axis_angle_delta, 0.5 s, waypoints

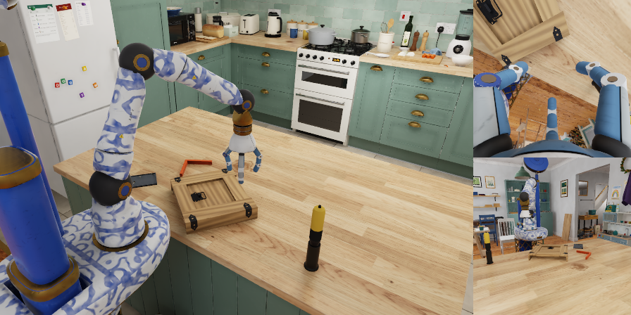R 446 -167 243, 0 0 -100, 2 -100 0, 85, tips 0 -51 147, 44 25 147, -43 25 147. Base. Camera -387 -743 868, 71 51 -49, 58 -81 0

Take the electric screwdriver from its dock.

position: -1.2 -12.8 5.2; rotation: -0.77 0.64 -0.05 0.2; gripper: 10.0; thumb: 0.0 -0.7 0.0; index: 0.6 0.3 0.0; middle: -0.6 0.4 0.0
